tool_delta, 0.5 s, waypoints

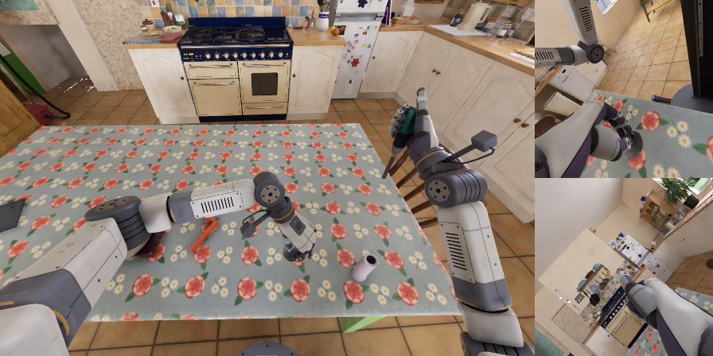R 292 261 466, -75 -9 66, 66 -15 73, 0, tips 65 95 79, 22 48 78, 5 45 76, -11 42 73, -29 43 71. L 77 565 241, 0 100 0, -81 0 58, 4, tips 16 -39 123, 23 -58 125, 6 -58 125, -10 -43 56, -22 -42 51. Base. Camera 1441, 0 73 68, 100 0 0

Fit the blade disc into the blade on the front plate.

R501500500500499500500t499500501i500500496m500500495r500501498l500501499 L500500499500501500496t501490497i499506498m500505498r500500500l500500500 B500518500
